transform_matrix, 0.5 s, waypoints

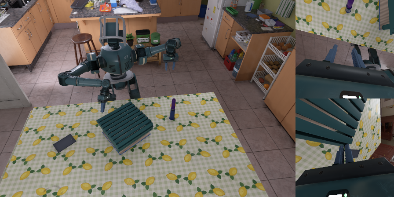R 487 -221 221, 46 -34 -82, 70 -43 57, 6. L 389 352 404, 0 0 -100, -18 -98 0, 46. Base. Camera 1523 -181 1283, -69 21 -70, 31 95 -2
right matrix: 0.541 0.702 0.463 0.487 0.840 -0.427 -0.335 -0.221 -0.038 0.570 -0.821 0.221; gripper: 0.006
left matrix: 0.983 -0.182 0.003 0.389 -0.182 -0.983 0.000 0.352 0.003 -0.001 -1.000 0.404; gripper: 0.046
base: 0.000 0.000 0.000

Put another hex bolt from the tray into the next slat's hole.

right matrix: -0.068 0.865 0.497 0.469 0.933 0.232 -0.275 -0.113 -0.353 0.445 -0.823 0.223; gripper: 0.000
left matrix: 0.983 -0.182 0.003 0.389 -0.182 -0.983 0.000 0.352 0.003 0.000 -1.000 0.404
